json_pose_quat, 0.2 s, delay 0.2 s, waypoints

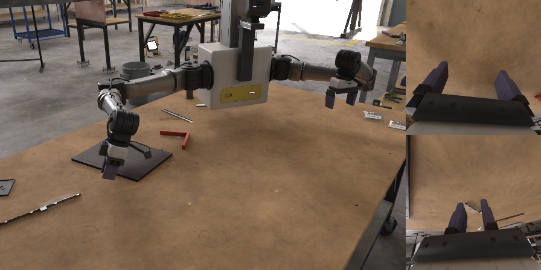R 488 -675 90, 5 -37 -93, 100 -6 8, 30. L 453 248 196, 0 0 -100, 0 -100 0, 94. Base. Camera 1528 -790 705, -83 35 -43, 38 93 2
{"right": {"position": [0.488, -0.675, 0.090], "rotation": [0.155, 0.718, 0.669, -0.109], "gripper": 0.030}, "left": {"position": [0.453, 0.248, 0.196], "rotation": [0.001, -1.000, -0.001, -0.002], "gripper": 0.094}, "base": [0.000, 0.000, 0.000]}

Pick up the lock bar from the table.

{"right": {"position": [0.475, -0.768, 0.085], "rotation": [0.177, 0.610, 0.763, -0.123]}, "left": {"position": [0.452, 0.248, 0.195]}}
